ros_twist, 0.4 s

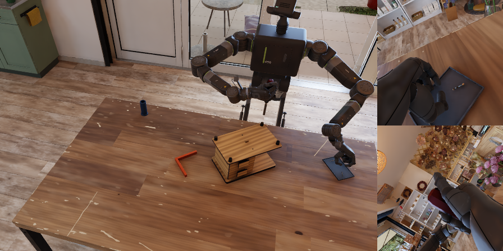R 442 22 1187, -64 72 29, 77 63 11, 0, tips 67 96 77, 21 33 81, 5 28 67, -11 26 62, -27 37 71. L 528 440 785, 28 2 -96, 6 -100 0, 3, tips 17 -34 107, 18 -61 108, 7 -43 74, -10 -40 66, -21 -39 60. Base. Camera 1743 -56 2065, -70 -20 -69, -27 96 -1

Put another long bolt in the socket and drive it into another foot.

right_twist: {linear: {x: 0.000, y: 0.000, z: 0.000}, angular: {x: 0.00, y: 0.00, z: 0.00}}
right_gripper: {position: 0.000}
right_thumb: {thumb_x: 0.000, thumb_y: 0.000, thumb_z: 0.000}
right_index: {index_x: 0.000, index_y: 0.000, index_z: 0.000}
right_middle: {middle_x: 0.000, middle_y: 0.000, middle_z: 0.000}
right_ring: {ring_x: 0.000, ring_y: 0.000, ring_z: 0.000}
right_little: {little_x: 0.000, little_y: 0.000, little_z: 0.000}
left_twist: {linear: {x: 0.045, y: 0.000, z: -0.011}, angular: {x: 0.00, y: 0.00, z: 0.04}}
left_gripper: {position: 0.006}
left_thumb: {thumb_x: 0.000, thumb_y: 0.003, thumb_z: 0.000}
left_index: {index_x: 0.000, index_y: -0.002, index_z: -0.001}
left_middle: {middle_x: 0.000, middle_y: 0.000, middle_z: 0.000}
left_ring: {ring_x: 0.000, ring_y: 0.000, ring_z: 0.000}
left_little: {little_x: 0.000, little_y: 0.000, little_z: 0.000}
cmd_vel: {linear: {x: 0.000, y: 0.000}, angular: {z: 0.000}}
